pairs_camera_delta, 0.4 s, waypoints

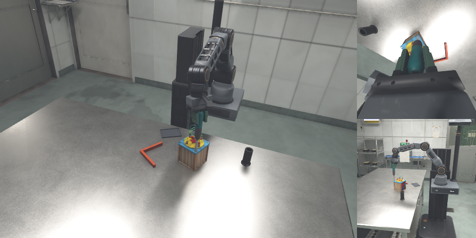R 88 1 1078, 5 93 37, -89 21 -41, 30. Base. Camera 872, 5 -84 -54

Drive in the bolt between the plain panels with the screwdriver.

position x=+1 y=+3 z=+1 grip=-30
